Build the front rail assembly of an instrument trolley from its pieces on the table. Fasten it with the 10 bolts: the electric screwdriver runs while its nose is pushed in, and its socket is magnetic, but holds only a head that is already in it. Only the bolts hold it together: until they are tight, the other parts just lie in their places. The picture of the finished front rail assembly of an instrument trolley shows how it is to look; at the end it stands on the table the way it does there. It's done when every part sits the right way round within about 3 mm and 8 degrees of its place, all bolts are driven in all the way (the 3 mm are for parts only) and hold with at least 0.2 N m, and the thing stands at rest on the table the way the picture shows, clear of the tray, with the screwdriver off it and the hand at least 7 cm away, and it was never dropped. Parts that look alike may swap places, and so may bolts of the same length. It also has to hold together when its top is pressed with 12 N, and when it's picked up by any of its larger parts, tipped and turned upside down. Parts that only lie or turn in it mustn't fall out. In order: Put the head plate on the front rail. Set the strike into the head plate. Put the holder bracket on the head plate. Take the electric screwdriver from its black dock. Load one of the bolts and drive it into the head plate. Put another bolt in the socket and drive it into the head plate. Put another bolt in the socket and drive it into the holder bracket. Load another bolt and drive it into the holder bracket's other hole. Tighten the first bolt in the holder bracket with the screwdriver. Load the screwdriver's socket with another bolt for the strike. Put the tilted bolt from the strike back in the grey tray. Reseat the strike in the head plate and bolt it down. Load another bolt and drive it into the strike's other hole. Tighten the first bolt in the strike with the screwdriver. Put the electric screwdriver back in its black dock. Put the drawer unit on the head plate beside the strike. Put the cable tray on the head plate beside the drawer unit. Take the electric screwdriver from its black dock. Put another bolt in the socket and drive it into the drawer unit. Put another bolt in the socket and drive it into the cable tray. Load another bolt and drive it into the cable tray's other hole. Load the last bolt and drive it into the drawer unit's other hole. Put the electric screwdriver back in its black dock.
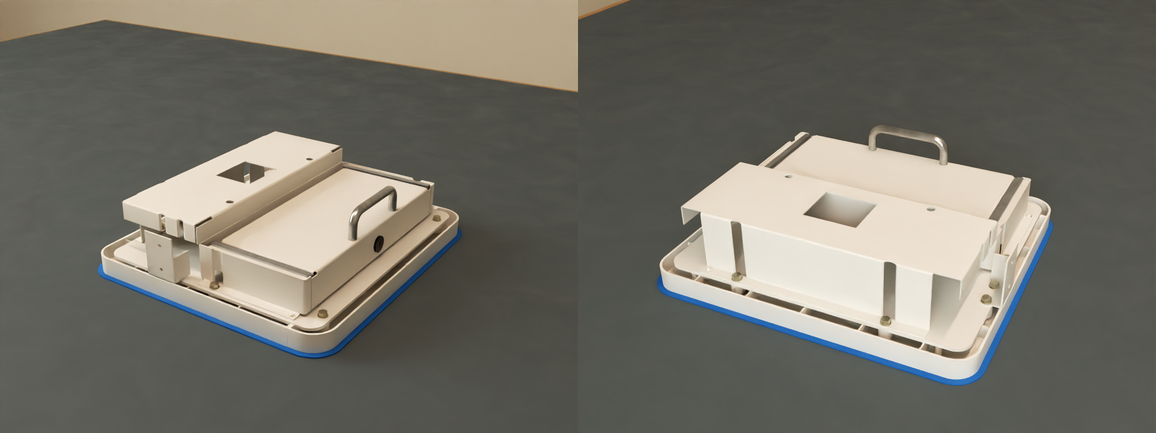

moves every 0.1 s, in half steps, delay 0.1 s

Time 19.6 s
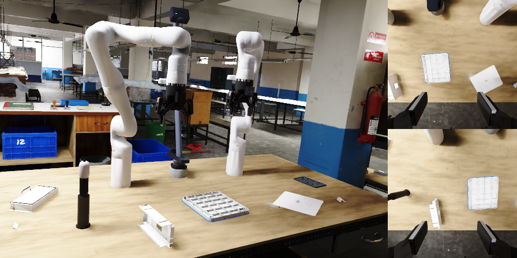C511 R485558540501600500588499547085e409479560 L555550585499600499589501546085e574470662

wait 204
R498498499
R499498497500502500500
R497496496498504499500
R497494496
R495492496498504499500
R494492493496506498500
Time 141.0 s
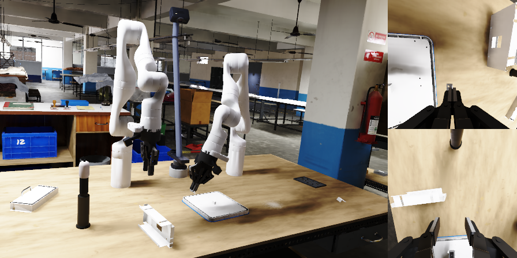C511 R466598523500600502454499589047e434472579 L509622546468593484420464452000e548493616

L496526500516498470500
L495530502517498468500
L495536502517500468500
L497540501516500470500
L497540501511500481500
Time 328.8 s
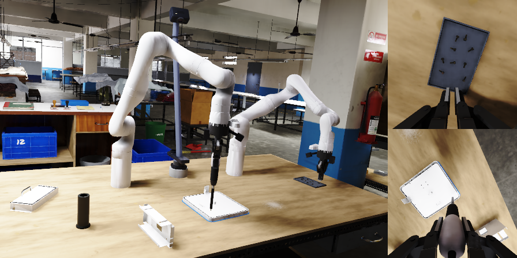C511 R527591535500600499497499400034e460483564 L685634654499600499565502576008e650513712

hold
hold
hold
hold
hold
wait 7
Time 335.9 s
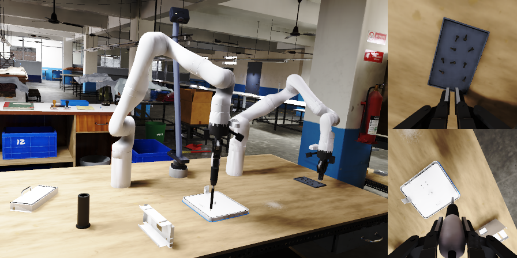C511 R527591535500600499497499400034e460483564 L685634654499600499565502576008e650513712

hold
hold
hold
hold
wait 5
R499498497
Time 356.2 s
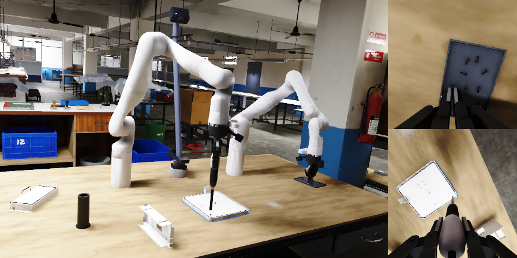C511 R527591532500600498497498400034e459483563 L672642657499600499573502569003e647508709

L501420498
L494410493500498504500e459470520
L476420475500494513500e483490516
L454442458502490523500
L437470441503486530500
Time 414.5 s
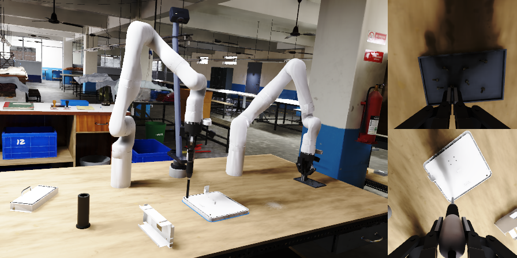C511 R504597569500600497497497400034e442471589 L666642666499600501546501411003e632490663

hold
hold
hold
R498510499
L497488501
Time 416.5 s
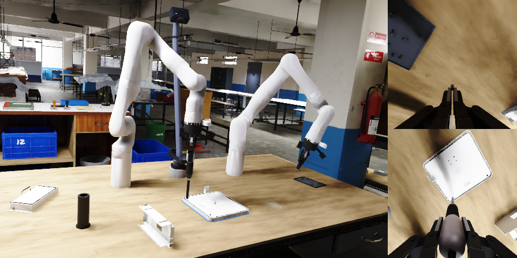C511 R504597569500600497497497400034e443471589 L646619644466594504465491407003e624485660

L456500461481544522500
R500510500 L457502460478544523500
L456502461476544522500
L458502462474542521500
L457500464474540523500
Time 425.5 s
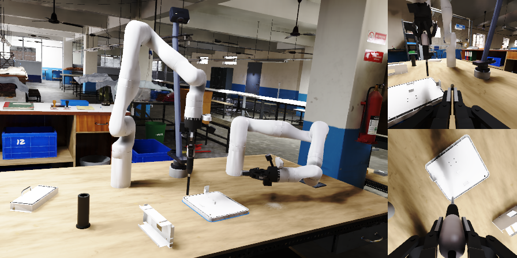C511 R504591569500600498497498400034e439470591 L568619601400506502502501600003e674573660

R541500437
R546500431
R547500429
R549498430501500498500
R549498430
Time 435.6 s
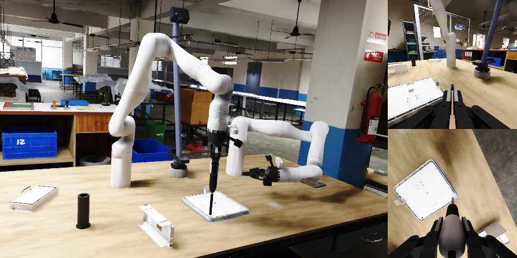C511 R526596531501600500497500400034e462484564 L568619601400506502502501600003e674573660

hold
R501514503
hold
R500514500
hold
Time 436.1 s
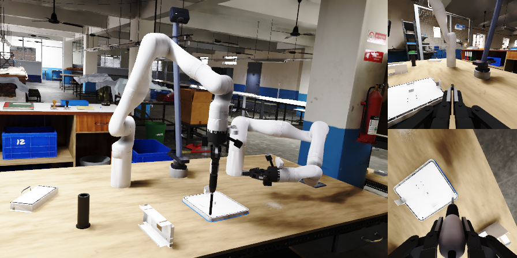C511 R526596531501600501497501400034e462484563 L568619601400506502502501600003e674573660

R499514502
hold
hold
R500512500
R500514500
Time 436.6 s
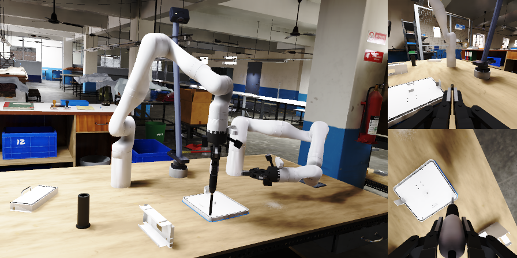C511 R526597531501600500497500400034e462484564 L568619601400506502502501600003e674573660

hold
hold
hold
hold
hold
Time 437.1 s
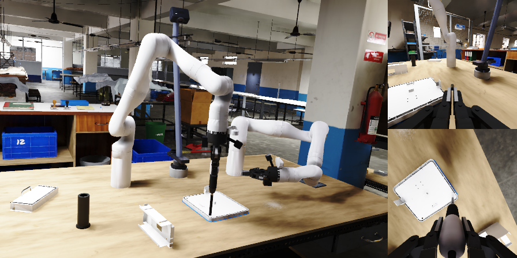C511 R526597531501600500497500400034e462484563 L568619601400506502502501600003e674573660

hold
R500514500
hold
hold
R497514501
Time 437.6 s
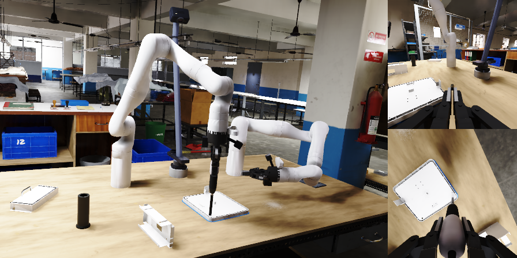C511 R526597531501600500497500400034e462484563 L568619601400506502502501600003e674573660

hold
hold
hold
hold
hold
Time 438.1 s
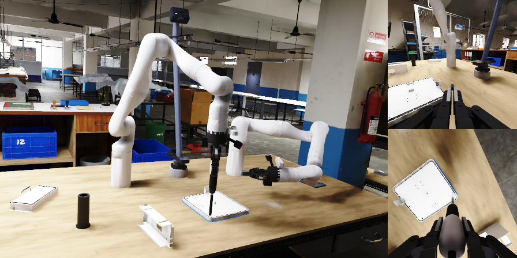C511 R526597531501600500497500400034e462484563 L568619601400506502502501600003e674573660

hold
hold
hold
hold
hold
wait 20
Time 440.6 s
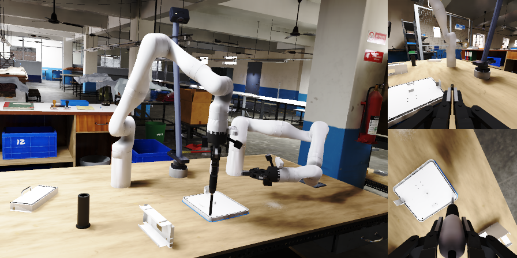C511 R526597531501600500497500400034e462484563 L568619601400506502502501600003e674573660

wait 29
R500510500
R500494500
R500470500
R499440502
R502408501
R503394504
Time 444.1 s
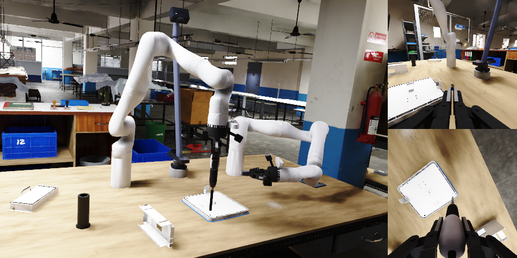C511 R526588531501600500497500400034e460483565 L568619601400506502502501600003e674573660

R508402515
R526422543
R541452573
R548476589
R550484590
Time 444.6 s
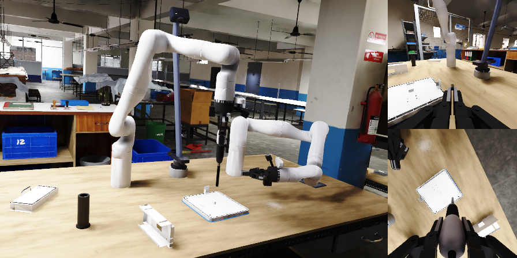C511 R531570540501600501497501400034e459480571 L568619601400506502503501600003e674573660

R551492593
R553492594
R553492594500500500500
R551490593
R551492593
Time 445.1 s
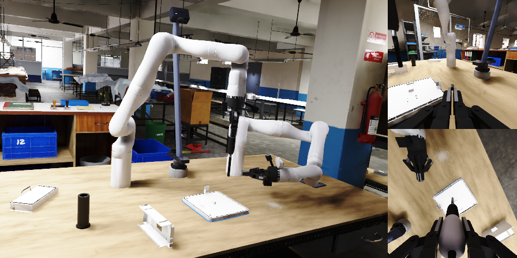C511 R545567564501600500496500400034e467481579 L568619601400506502503501600003e674573660

R551492593
R553492594
R551492593500500500500
R550490590
R544496579
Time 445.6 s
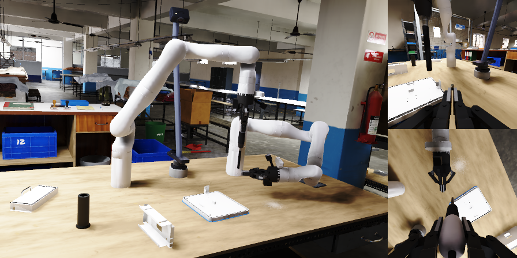C511 R560564592501600500496500400034e480486587 L568619601400506503503501600003e674573659

R529512551
R515524525
R506518507
R501504503 L500498500
hold
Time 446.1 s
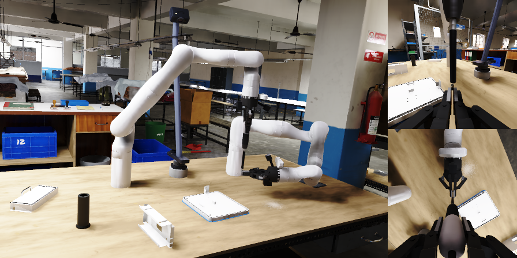C511 R566568601501600500496500400034e487490592 L568619601400506502502501600003e674573660

hold
Le501524512
hold
L500502500
hold
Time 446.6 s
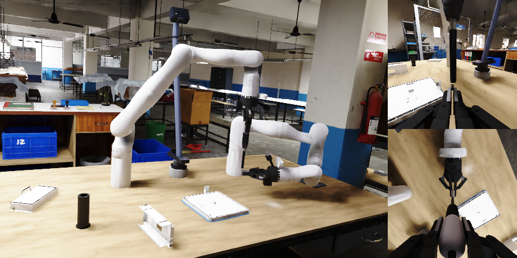C511 R566568601501600500496500400034e487490592 L568619601400506503503501600003e674576661

hold
hold
hold
hold
hold
hold
hold
hold
hold
hold
hold
hold
hold
hold
hold
hold
hold
hold
hold
hold
hold
hold
hold
hold
hold
hold
hold
hold
hold
hold
hold
hold
hold
hold
hold
R500496500
R500494500
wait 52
R500502496
R501506494499500502500
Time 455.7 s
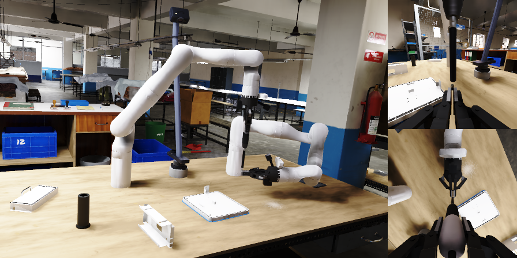C511 R566567601501600500496500400034e487490592 L568619601400506502502501600003e674576661

R501506494
R501506498
R500504500
R500506500
R500508500
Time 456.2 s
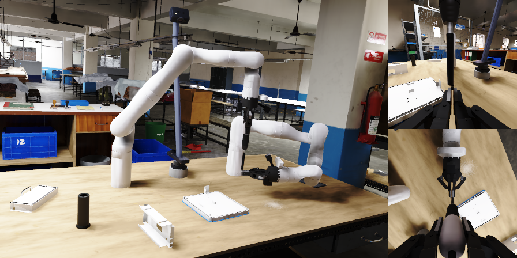C511 R566569600500600500496500400034e488490592 L568619601400506502502501600003e674576661

R500510500
hold
hold
R500496500
R500490500
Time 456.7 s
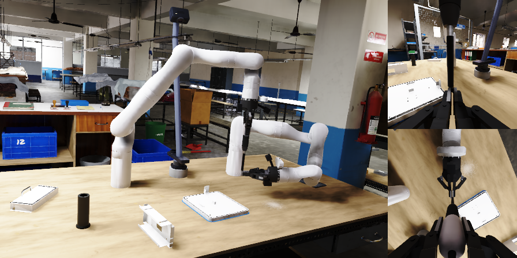C511 R566570600500600500496500400034e487490592 L568620601400506502502501600003e674576661

R498486504 L500498500
R496484509499500497500
R497486507
hold
hold
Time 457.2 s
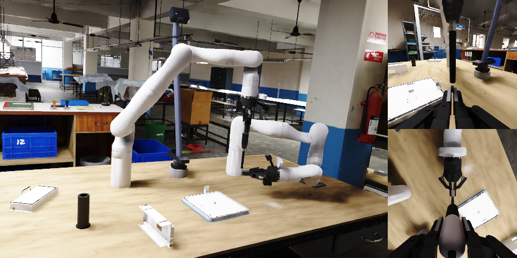C511 R565568601501600499496499400034e486489593 L568619601400506502503501600003e674575661

hold
Le500512504
hold
hold
hold
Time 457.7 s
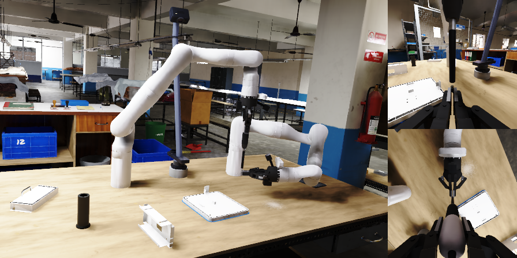C511 R565568601501600499496499400034e486489592 L568619601400506503503501600003e675577662

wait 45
R500500500
R500504500
R500506500
R500506500
R500508500
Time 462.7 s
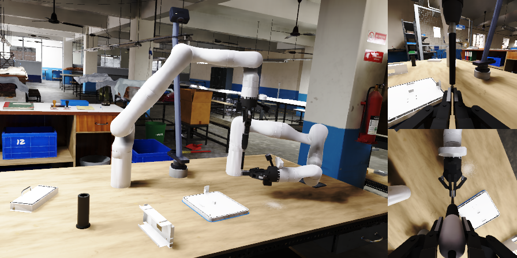C511 R565569601501600499496499400034e486489592 L568619601400506502502501600003e675577662

R498514499
R498518499
R499520502
R499518502
hold
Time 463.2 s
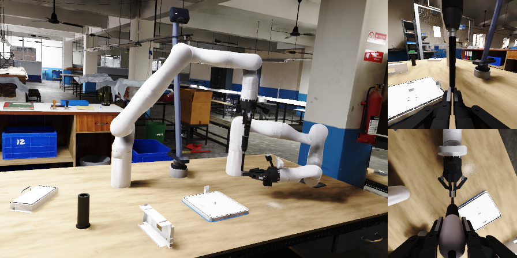C511 R565571601502600499496499400034e486489592 L568620601400506502502501600003e675577662

R498504499 L498492499499502502495
R498494499
R500492500
R499498502
L502500501
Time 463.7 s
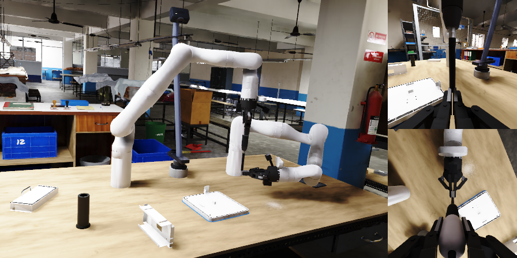C511 R565570601501600499496499400034e486489592 L568619601400506503503501600001e674577661

hold
hold
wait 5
Le501508507
hold
hold
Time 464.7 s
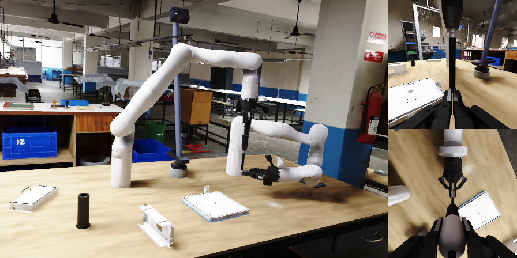C511 R565570601502600499496499400034e486489592 L568619601400506503503501600001e674577662

hold
hold
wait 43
L500500500500500500514
L500500500500500500503
R498498499 L503500499
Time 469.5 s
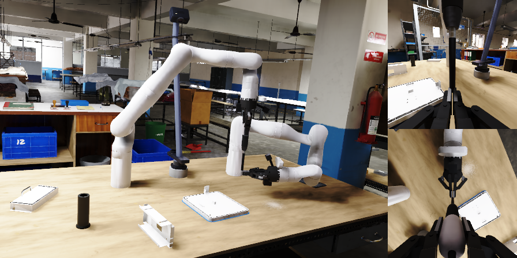C511 R565570601502600499496499400034e486489592 L568619601400506503503501600001e674578662

R500492500 L511500501
R498486499 L520500501
R486482493 L533498500505498498500
R468484483 L543498503513498495500
R444500469 L555498506527498491500
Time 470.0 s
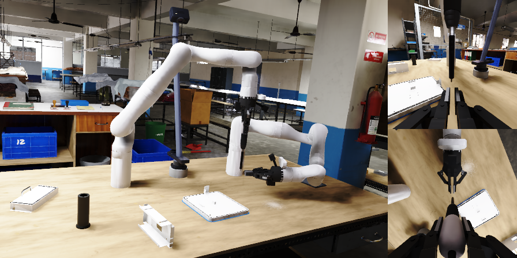C511 R563568600501600499496499400034e485489592 L574619601400507502502498600008e675577663

R422518459 L557500511540496486500
R411530453 L551500513549494481500
R411528453 L543500516551494482500
R412530458501500503500 L539500516548492483500
R420536459 L541502517548490483500
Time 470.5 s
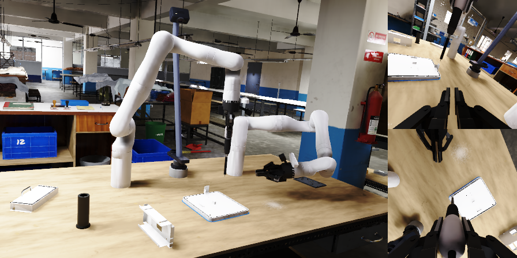C511 R542574590501600500496500400034e466478588 L587619605402520503494460591008e674558664

R443546471 L541502517548488483500
R467556485 L540502519547488480500
R487558494 L540502519546486482500
R496550498 L538500518546484482500
R500526500 L540502519546482482500
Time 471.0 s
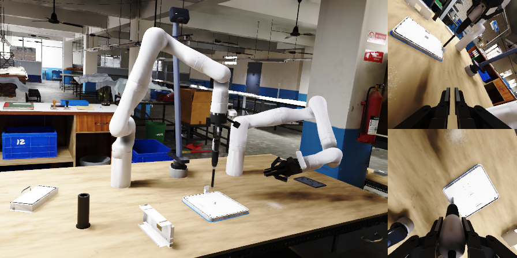C511 R531587584500600500496500400034e458476587 L597619609406534503477430567008e669539663

L537500520544482481500
L539502521544480481500
L539500521544480483500
L538502523544478483500
L538502523543476480500
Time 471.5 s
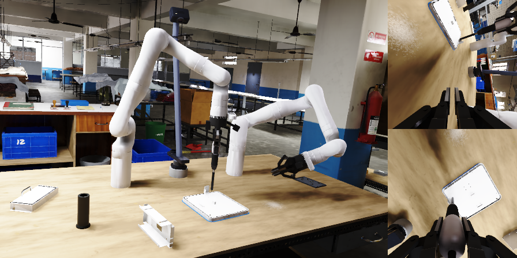C511 R531590584500600500496500400034e460476586 L608619615412548504455415527008e662524662

L538502523543476480500
L537500524542474482500
L535500523539472483500
L538500523539470483500
L537502524537470482500
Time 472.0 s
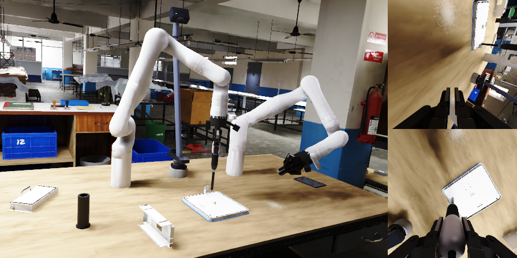C511 R531590584500600500496500400034e460476586 L619619622421561504440424477008e654512660

L539502525538470480500
L536502526537468482500
L536500526535466481500
L537500529535466481500
L537500524533466482500
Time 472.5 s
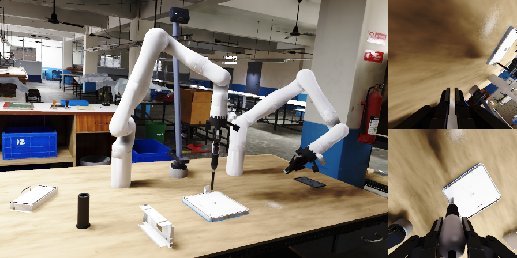C511 R531590584500600500496500400034e460476586 L629620628431572505443449436008e646504658

L534502525533464482500
L535500528531462482500
L535500528531462482500
L537500529528460482500
L534502527526460482500
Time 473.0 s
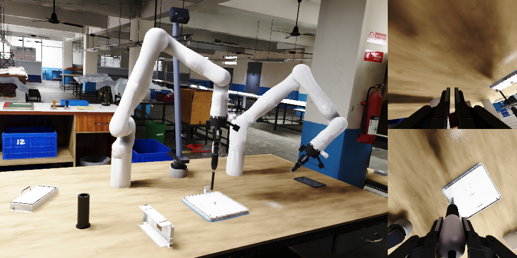C511 R531590584500600500496500400034e460476586 L638620635442581505465480408008e639497657

L535502530526458482500
L533500529526458483500
L535500530524458483500
L535500530522458482500
L532500531521456483500
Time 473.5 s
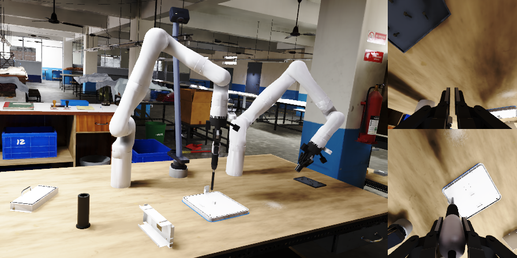C511 R531590584500600500496500400034e460476586 L648620643454589504503506400008e633493656

L531500533521454483500
L533500533519454483500
L535500534518454482500
L532502535515454483500
L533500533513454482500
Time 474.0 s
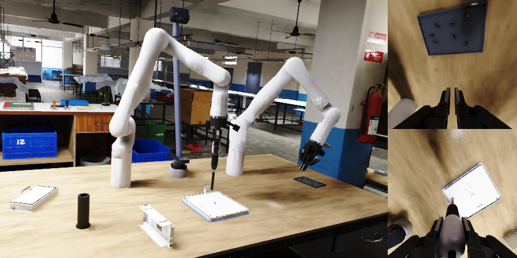C511 R531590584500600500496500400034e460476586 L656621651467594503546519413008e628489655

L532500535512452484500
L532500535512452484500
L532498535510452483500
L532500535508452484500
L531502537506452483500
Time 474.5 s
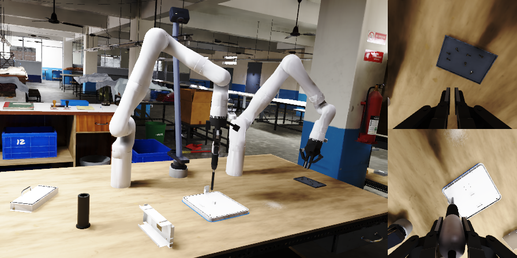C511 R531590584500600500496500400034e460476586 L665621660481598501582516445008e624487655

L530506539506450483500
L529512536503452484500
L527530533502456486500
L522548528502464487500
L512556517502480492500e535522506
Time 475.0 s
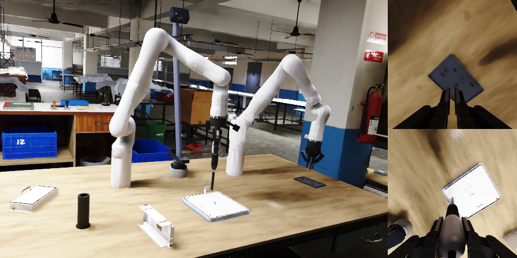C511 R531590584500600500496500400034e460476586 L673624669494600499598506482008e625487655

L504552506
L498532499500498500500
hold
hold
R500500500
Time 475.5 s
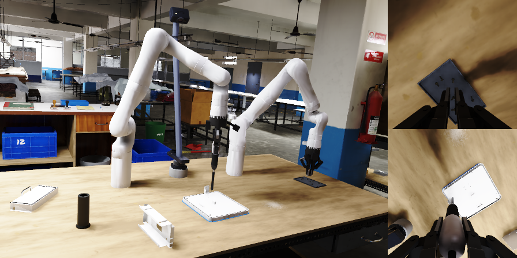C511 R531590584500600500496500400034e460476586 L675634671497600499600503492008e632491656

hold
hold
L500500500
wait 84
R495498506 L500508500501502498500
R488498516 L500520500
R486498520499500497500 L500530500500502500500
